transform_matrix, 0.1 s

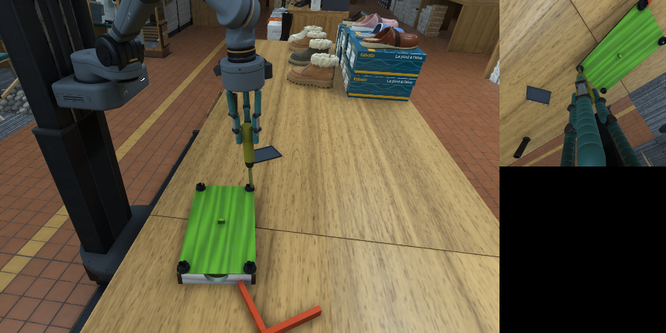R 602 -229 217, 8 0 -100, 9 -100 0, 34. Base. Camera 708 -931 610, -12 81 -57, 99 15 2
matrix: 0.992 0.095 0.081 0.602 0.095 -0.995 0.005 -0.229 0.082 0.003 -0.997 0.217; gripper: 0.034
base: 0.000 0.000 0.000

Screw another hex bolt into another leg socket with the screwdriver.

matrix: 0.979 0.095 0.181 0.582 0.092 -0.996 0.023 -0.233 0.182 -0.006 -0.983 0.215; gripper: 0.025
